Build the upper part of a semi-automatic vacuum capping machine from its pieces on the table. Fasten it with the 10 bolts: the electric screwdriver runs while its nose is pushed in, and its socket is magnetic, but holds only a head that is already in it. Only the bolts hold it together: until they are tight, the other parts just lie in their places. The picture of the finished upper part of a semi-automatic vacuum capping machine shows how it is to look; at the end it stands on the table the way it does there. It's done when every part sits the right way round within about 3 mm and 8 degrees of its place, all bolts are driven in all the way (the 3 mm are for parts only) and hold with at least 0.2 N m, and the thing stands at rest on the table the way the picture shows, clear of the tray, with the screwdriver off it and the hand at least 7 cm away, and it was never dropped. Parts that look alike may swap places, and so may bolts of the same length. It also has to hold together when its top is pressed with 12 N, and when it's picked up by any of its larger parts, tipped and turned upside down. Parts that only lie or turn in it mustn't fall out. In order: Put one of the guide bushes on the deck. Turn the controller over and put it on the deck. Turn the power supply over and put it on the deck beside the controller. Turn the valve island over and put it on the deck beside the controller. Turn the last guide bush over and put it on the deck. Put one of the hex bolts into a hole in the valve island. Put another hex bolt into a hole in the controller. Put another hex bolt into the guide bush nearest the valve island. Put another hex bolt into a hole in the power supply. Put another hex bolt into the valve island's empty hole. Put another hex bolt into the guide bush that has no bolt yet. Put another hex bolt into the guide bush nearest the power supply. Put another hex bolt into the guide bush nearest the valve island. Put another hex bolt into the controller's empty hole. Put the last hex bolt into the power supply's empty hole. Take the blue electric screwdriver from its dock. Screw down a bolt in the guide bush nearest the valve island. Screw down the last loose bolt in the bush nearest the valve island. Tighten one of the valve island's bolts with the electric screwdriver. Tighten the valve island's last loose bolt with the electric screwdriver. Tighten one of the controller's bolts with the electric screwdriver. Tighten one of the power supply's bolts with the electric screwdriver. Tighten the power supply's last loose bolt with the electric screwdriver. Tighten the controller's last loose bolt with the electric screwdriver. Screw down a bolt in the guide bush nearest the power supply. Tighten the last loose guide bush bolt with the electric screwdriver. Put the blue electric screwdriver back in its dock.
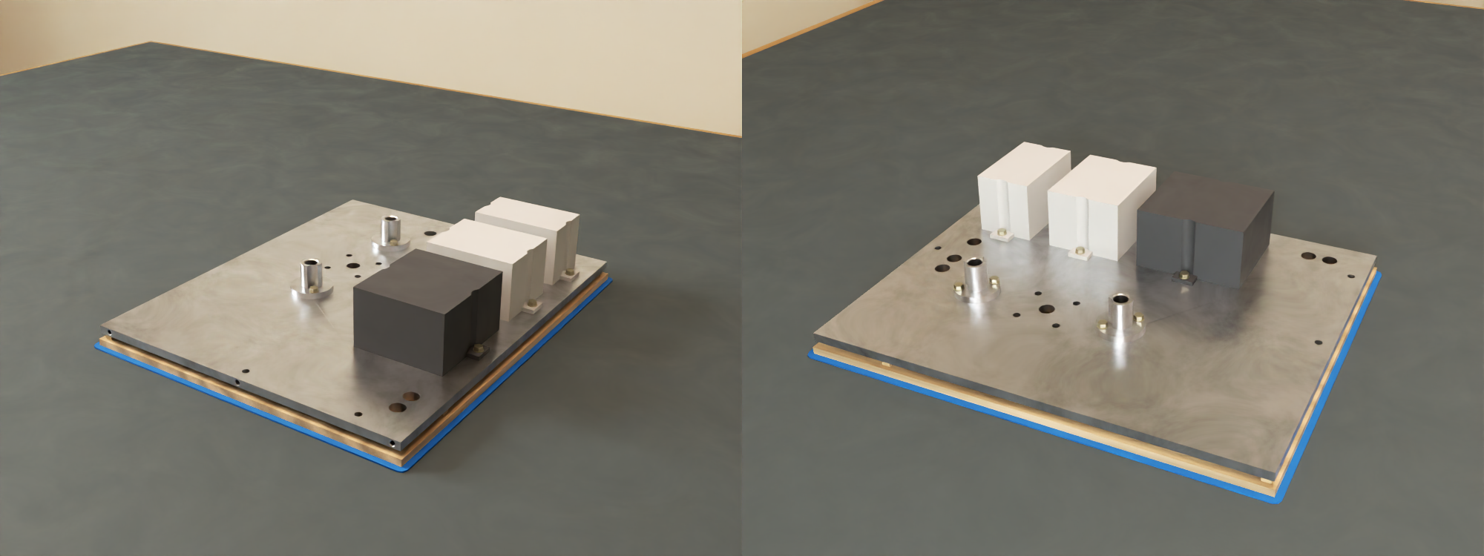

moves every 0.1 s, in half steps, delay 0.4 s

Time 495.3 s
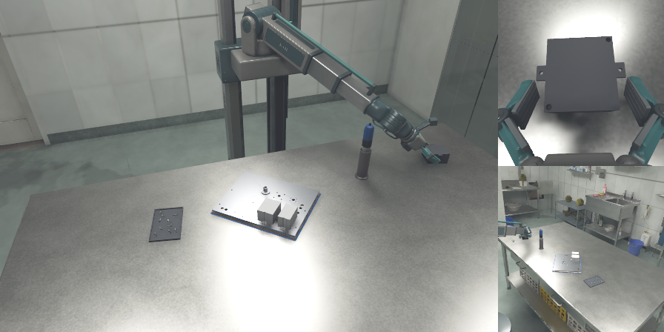C535 R666702556577564498497500400090e606657574

hold
hold
hold
hold
hold
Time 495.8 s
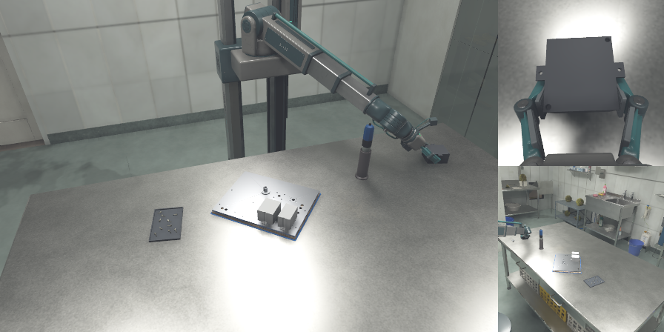C535 R666702556577564497497500400066e606657574

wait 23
R498496501
R498478501499498503500
R499456503499496504500
R501450502498486513500
R501458504498478524500
R503472501495474534500
R500480500494474538500
R500482500495474540500
R500484500495476542500
R500484500495478542500
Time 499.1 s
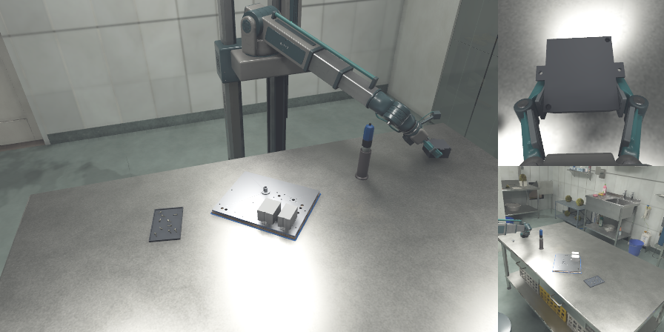C535 R666695557570571503505499400066e610647571

R502486499493482542500
R502486499492484545500
R502486499492486545500
R502486499490488546500
R504488499490490546500
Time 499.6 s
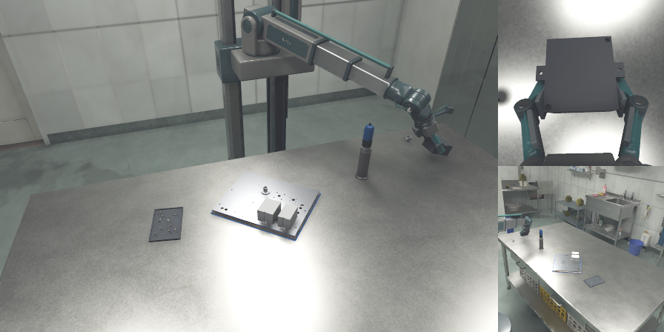C535 R667692556546588510523499403066e624636567

R506488498488492546500
R506490498488494546500
R508492499488496546500
R508494499488498546500
R508498499486498545500
